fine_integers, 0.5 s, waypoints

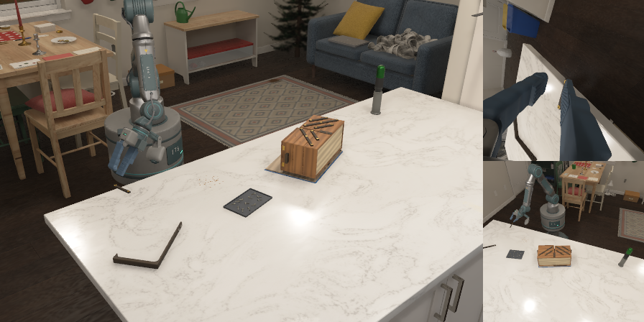R 206 -484 806, -21 -67 -72, 24 68 -70, 28. Base. Camera 1196 -1772 1674, -33 82 -47, 93 37 -1
20580,-48374,80634,-4607,-27775,11341,2801,0,0,0

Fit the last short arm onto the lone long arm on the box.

21777,-49473,82870,-11712,-26940,9610,9000,3,3,1
